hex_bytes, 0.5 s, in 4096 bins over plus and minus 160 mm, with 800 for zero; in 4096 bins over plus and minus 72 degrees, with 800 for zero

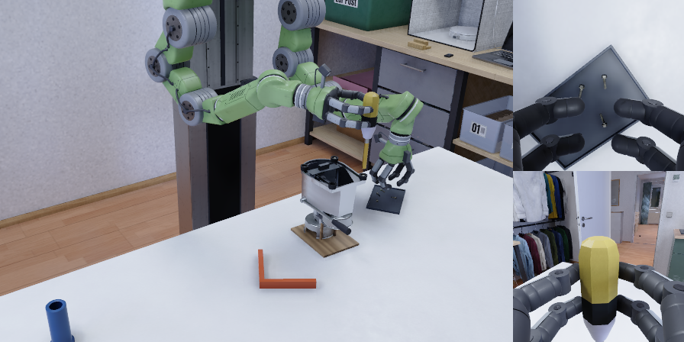R 268 471 1240, 88 7 -47, -48 0 -88, 26, tips 18 -20 145, 18 22 146, -18 21 146, -18 -21 145. L 408 796 1498, -4 100 8, 85 0 52, 24, tips 18 20 131, 18 -20 131, -18 -20 130, -18 20 130. Base. Camera 1597, 1 45 89, 100 -1 0

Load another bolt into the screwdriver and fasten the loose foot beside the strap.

84C8047FE800800800E93800800800800800800800800800800800800800800800800800800D04800800800800800800800800800800800800800800800
